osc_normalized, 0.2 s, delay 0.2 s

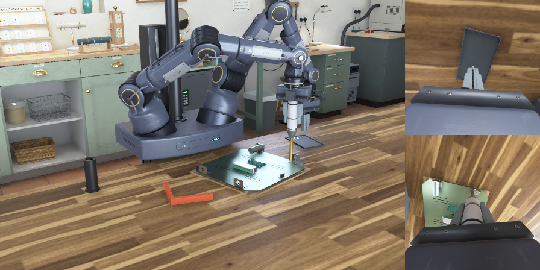R 416 229 172, -1 0 -100, 86 50 0, 35. L 244 462 56, 3 -4 -100, -5 -100 4, 2. Base. Camera 1546 -836 614, -81 50 -31, 53 85 -2

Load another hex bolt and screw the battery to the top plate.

[0.000, 0.000, 0.000, 0.000, 0.000, 0.000, 1.00, 0.107, -0.165, 0.048, -0.079, -0.179, -0.101, 1.00, 0.000, 0.000, 0.000]
